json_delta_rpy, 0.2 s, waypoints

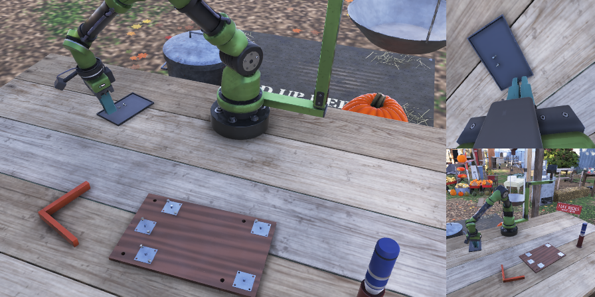R 128 -352 810, -17 11 -98, 56 83 0, 7. Camera 966 331 1502, -72 -29 -64, -36 93 -1

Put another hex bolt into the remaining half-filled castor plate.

{"arm": {"position": {"x": 31.5, "y": 32.0, "z": 1.0}, "rotation": {"roll": -0.1, "pitch": 0.0, "yaw": 17.4}, "grip": 0.08}}
